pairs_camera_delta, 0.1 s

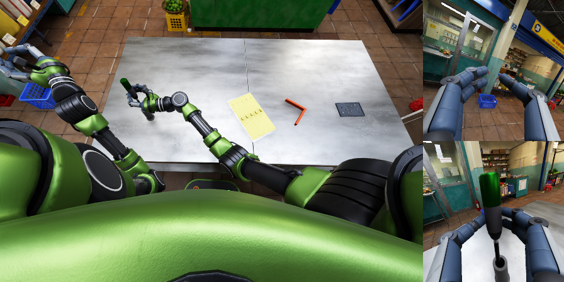R -360 -221 675, -84 -49 23, 54 -77 34, 23, tips 0 -20 144, 12 20 146, -12 20 146. L -586 -241 428, -93 -35 -10, 35 -94 7, 19, tips 0 19 145, 12 -18 146, -12 -17 146. Base. Camera 1539, 0 -36 -93

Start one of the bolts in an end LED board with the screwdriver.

R: position x=+0 y=+0 z=+0 grip=-14 thumb thumb_x=+0 thumb_y=+19 thumb_z=-8 index index_x=+0 index_y=-18 index_z=-6 middle middle_x=+0 middle_y=-18 middle_z=-7 | L: position x=+0 y=+0 z=+0 grip=+1 thumb thumb_x=+0 thumb_y=+0 thumb_z=+0 index index_x=+0 index_y=-1 index_z=+0 middle middle_x=+0 middle_y=+0 middle_z=+0 | base forward=+0 left=+0 turn_left=+0.0
